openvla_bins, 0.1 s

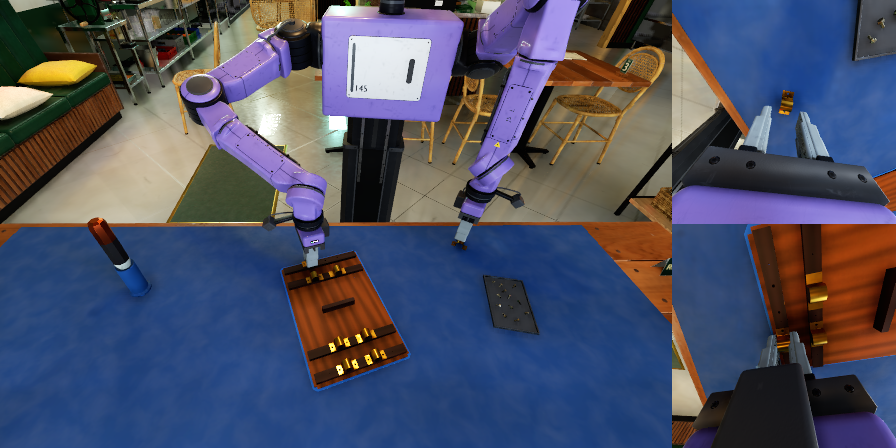R -65 87 790, -1 74 68, 33 64 -69, 18. L 349 20 851, -2 73 68, -51 58 -64, 36. Base. Camera 634, 2 -74 -68

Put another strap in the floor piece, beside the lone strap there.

128 129 129 128 128 128 0 128 128 128 128 128 128 98 128 128 128
